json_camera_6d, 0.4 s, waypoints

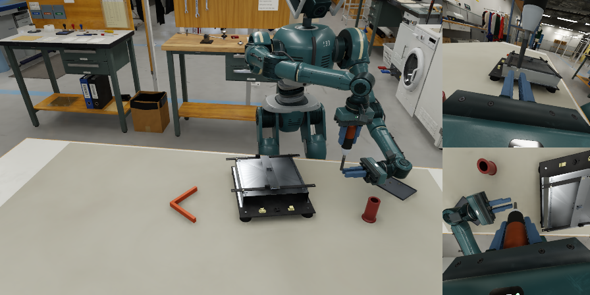R 435 -26 1096, 1 81 59, -99 7 -8, 34. L 462 93 1168, -99 7 -9, -11 -52 85, 12. Base. Camera 822, -2 -85 -53
{"right": {"position": [0.435, -0.026, 1.096], "rotation": [0.109, 0.586, -0.803, -0.994, 0.072, -0.083], "gripper": 0.034}, "left": {"position": [0.462, 0.093, 1.168], "rotation": [-0.014, -0.850, -0.526, -0.111, -0.522, 0.846], "gripper": 0.012}, "base": [0.000, 0.000, 0.000]}

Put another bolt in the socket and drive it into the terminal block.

{"right": {"position": [0.435, -0.027, 1.096], "rotation": [0.108, 0.581, -0.807, -0.994, 0.073, -0.081], "gripper": 0.000}, "left": {"position": [0.463, 0.092, 1.168], "rotation": [-0.014, -0.850, -0.526, -0.111, -0.521, 0.846], "gripper": 0.012}, "base": [0.000, 0.000, -0.001]}
